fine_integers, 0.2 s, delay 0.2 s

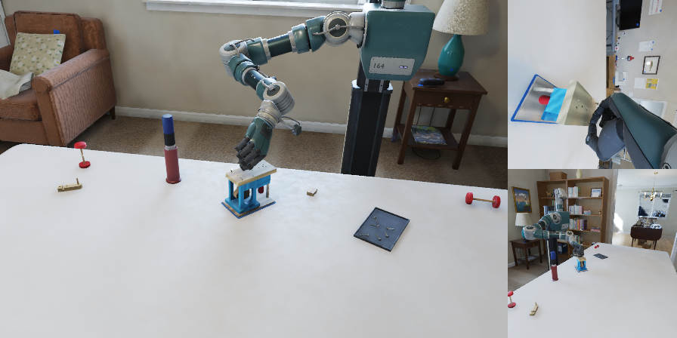R 518 -410 111, 21 -68 -70, 96 30 0, 0, tips 17 41 106, 19 53 107, 6 44 71, -10 41 63, -22 40 57. Base. Camera 1442 -235 662, -85 -12 -51, -15 99 1
51824,-41005,11109,14460,19629,-6031,0,1743,4082,10645,1904,5279,10730,635,4355,7132,-973,4101,6261,-2152,4003,5707,0,0,0

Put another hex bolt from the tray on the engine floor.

51690,-40788,11200,13255,17927,-7236,0,1747,4155,10538,1914,5159,10709,632,4355,7141,-972,4100,6361,-2119,3951,5661,-3,10,0
